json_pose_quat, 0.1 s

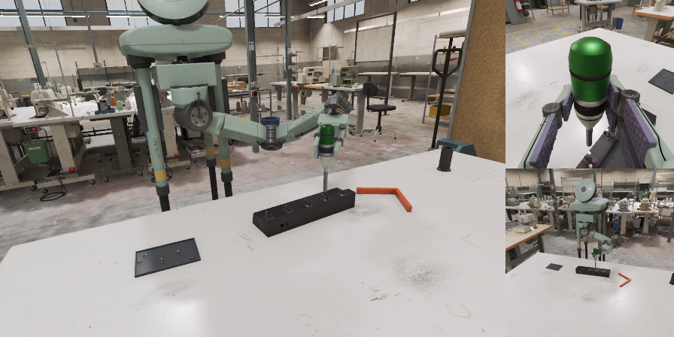R 666 256 209, 67 -67 -32, -71 -70 1, 37. Base. Camera 1264 -204 429, -87 36 -34, 40 92 -6
{"arm": {"position": [0.666, 0.256, 0.209], "rotation": [0.228, 0.751, -0.310, 0.537], "gripper": 0.037}, "base": [0.000, 0.000, 0.000]}

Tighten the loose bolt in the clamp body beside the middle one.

{"arm": {"position": [0.666, 0.255, 0.210], "rotation": [0.227, 0.751, -0.310, 0.537], "gripper": 0.020}}
